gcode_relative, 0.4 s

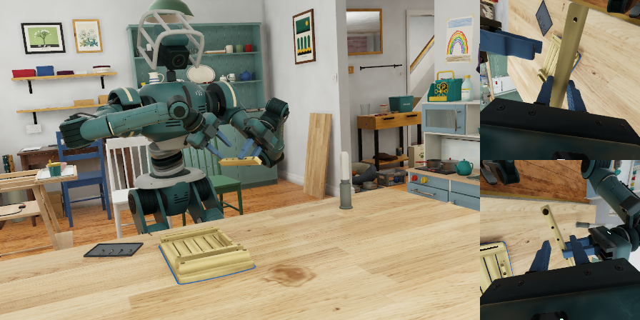R 421 -40 262, 1 71 -71, 0 71 71, 38. L 472 5 227, 0 -70 -71, 0 71 -70, 27. Base. Camera 1558 -782 447, -81 57 -16, 58 81 -8

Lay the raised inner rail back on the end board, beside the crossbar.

T1 G91 G1 X-0.4 Y7.9 Z-12.4 A0.5 B-3.0 C3.5 S37.8
T2 G91 G1 X0.0 Y0.0 Z0.0 A0.0 B0.0 C0.0 S0.4
